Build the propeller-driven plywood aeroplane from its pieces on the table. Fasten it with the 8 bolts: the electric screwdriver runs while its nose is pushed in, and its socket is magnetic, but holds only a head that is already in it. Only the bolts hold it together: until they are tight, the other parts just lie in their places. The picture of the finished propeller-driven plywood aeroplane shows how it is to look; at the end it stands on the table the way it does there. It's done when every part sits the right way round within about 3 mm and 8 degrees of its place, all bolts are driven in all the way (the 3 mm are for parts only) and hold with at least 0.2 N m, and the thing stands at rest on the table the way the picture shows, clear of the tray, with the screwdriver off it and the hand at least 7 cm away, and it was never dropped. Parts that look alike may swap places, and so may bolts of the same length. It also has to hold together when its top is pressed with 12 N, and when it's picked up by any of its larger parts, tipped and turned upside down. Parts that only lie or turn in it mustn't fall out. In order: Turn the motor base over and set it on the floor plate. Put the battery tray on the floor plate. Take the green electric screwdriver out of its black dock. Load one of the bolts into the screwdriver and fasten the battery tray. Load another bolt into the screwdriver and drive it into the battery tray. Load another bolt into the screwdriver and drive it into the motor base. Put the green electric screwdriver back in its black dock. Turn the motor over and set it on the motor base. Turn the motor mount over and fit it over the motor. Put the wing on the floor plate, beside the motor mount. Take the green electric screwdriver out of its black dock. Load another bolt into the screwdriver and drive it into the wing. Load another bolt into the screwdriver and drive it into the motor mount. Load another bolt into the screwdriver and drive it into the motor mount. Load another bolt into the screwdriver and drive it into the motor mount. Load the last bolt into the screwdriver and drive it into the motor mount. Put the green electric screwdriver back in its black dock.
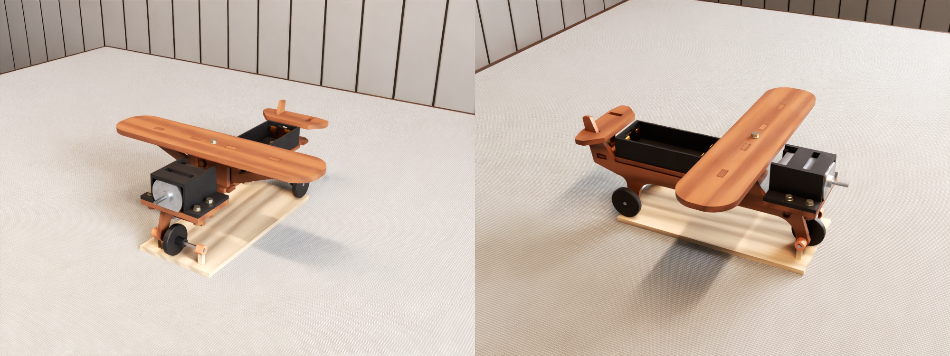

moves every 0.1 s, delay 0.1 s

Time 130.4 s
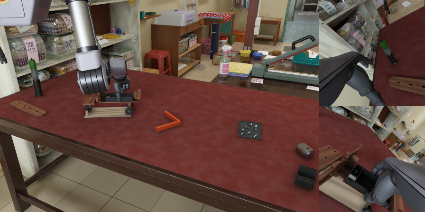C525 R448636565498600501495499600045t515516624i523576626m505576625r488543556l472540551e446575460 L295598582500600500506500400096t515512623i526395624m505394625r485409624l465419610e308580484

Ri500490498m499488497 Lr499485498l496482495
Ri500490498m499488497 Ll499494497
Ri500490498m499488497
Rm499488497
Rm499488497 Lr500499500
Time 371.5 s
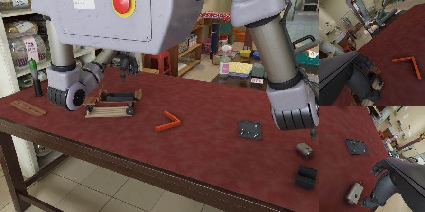C525 R639635473525597506479500598074t515503625i525591626m505591625r489540566l473538559e580570391 L466598533500600500456500410066t515494625i524413626m505413625r486412621l463413609e429580441

R503529491499501499500
R503528496
R503525499
R503520500500500500500
R503515501
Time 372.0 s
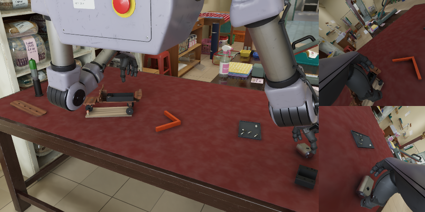C525 R641648470526597505480500598074t515503625i525591626m505591625r489540566l473538559e580569397 L466598533500600500456500410066t515494625i524413626m505413625r486412621l463413609e429580441

hold
hold
hold
hold
hold
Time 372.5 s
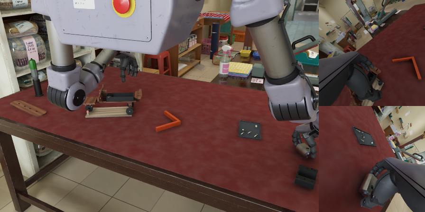C525 R641651470526597505480500598074t515502625i525591626m505591625r489540566l473538559e581568399 L466598533500600500456500410066t515494625i524413626m505413625r486412621l463413609e429580441

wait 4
Rt500499500i500501500m500499500
Rt500502500i500497500m500495500
Rt500506500i499494500m500492500
Rt500510500i499491500m500490500
Rt500510500i499490500m500490500
Rt500509500i499490500m500489500
Rt500498500i500498500m500499500
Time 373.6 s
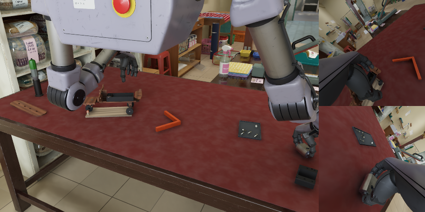C525 R641651471526597505480500598055t515511625i524581626m505580626r489540566l473538559e581568399 L466598533500600500456500410066t515494625i524413626m505413625r486412621l463413609e429580441

R500501499t501510499i500497499m500496499r500500499l500500499
Rt502525496i499491499m500490497r500500497l500500497
Rt503536491i499484497m500483495
Rt502534492r500500497l500500498
R500498500t503536490i498480496m500479494r500500497l500500498
R500494500l500500498
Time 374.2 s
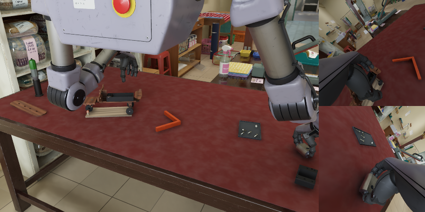C525 R641651470526597505480500598051t515514625i523580625m505580625r489540562l473538556e581568399 L466598533500600500456500410066t515494625i524413626m505413625r486412621l463413609e429580441

R500487500r500500497l500500498
R502480501l500501498
R502482501r500501497l500501498
Rl500501498
R500497500r500501498l500501498
